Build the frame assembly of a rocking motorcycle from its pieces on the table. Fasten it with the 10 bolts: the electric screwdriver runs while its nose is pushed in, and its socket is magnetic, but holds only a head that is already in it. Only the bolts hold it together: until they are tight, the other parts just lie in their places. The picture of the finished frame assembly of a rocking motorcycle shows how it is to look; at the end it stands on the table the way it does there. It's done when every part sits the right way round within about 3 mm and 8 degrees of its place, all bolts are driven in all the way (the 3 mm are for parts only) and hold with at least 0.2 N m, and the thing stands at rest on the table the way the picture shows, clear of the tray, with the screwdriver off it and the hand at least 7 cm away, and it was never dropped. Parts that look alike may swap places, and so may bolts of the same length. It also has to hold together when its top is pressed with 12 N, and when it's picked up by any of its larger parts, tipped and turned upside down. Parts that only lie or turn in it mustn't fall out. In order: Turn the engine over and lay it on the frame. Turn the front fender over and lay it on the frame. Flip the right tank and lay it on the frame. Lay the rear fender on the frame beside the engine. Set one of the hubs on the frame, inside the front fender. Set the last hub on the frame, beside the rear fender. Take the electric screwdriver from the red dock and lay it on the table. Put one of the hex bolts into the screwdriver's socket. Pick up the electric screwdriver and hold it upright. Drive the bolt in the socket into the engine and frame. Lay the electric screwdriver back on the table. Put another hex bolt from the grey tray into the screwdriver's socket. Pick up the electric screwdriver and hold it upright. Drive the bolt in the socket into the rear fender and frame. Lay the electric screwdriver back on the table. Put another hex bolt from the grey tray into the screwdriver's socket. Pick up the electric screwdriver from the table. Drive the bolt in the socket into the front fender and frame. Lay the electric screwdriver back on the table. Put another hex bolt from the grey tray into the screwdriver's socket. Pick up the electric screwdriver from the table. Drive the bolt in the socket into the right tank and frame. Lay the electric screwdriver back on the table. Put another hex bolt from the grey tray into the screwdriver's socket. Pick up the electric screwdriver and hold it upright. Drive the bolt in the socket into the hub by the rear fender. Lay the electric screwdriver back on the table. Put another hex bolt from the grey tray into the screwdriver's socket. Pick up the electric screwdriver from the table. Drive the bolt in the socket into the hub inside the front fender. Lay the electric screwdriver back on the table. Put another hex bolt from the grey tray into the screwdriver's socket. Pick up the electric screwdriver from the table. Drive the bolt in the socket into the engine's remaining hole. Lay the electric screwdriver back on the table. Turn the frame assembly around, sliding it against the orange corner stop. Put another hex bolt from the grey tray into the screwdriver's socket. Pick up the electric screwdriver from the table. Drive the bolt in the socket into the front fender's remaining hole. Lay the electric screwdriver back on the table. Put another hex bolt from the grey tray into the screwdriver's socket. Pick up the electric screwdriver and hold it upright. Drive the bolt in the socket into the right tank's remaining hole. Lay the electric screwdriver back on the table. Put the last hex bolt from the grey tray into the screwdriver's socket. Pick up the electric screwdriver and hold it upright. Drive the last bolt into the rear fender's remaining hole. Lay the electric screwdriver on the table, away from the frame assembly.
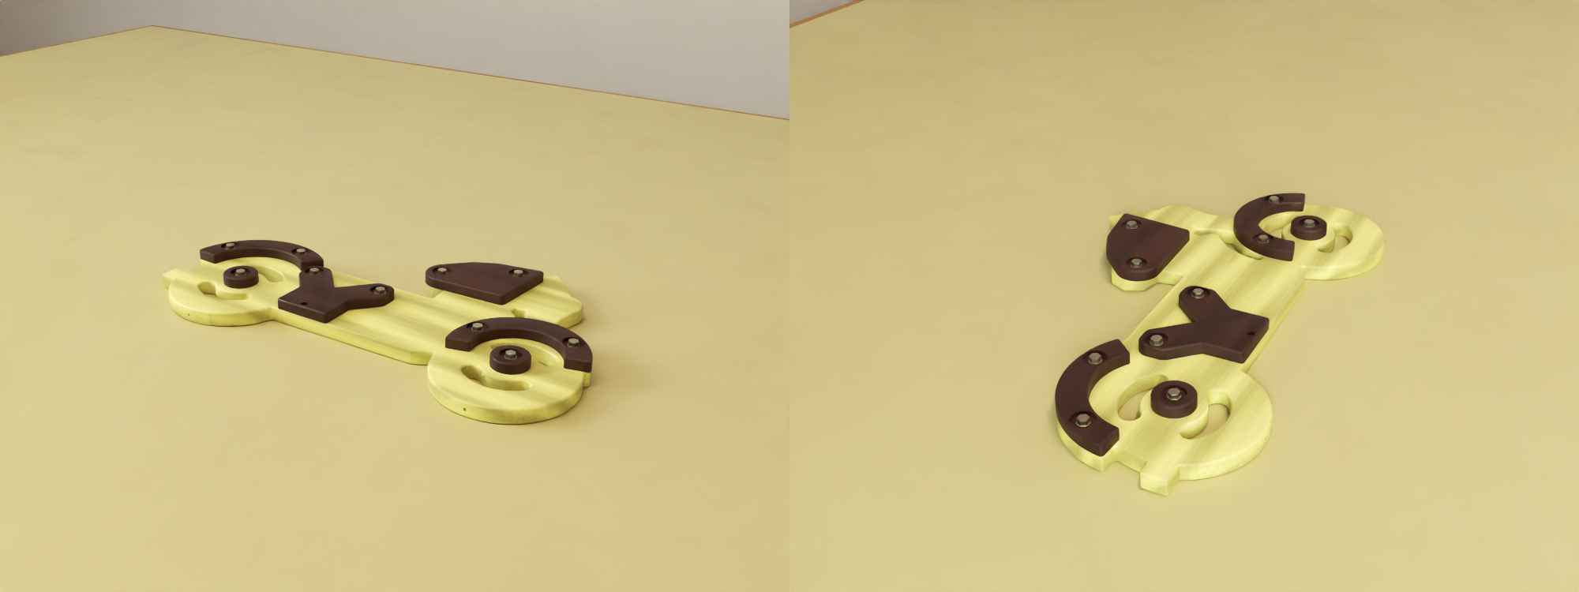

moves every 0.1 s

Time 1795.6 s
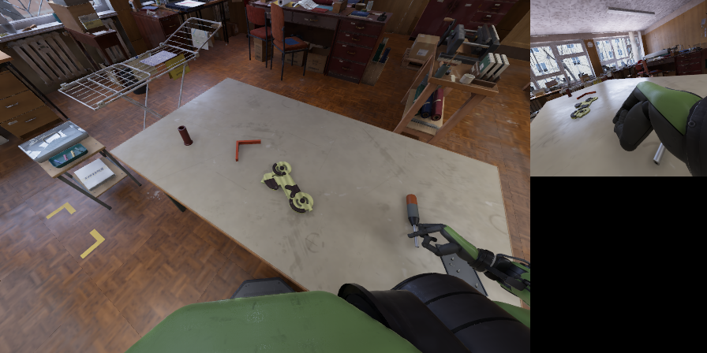C554 R625643296417553515500472596000t521544584i517551625m506544577r490540566e624580233 E495554

Rt500500497i500497499m500500497
Rt500500497
hold
hold
R500498500
R500492500e500493500
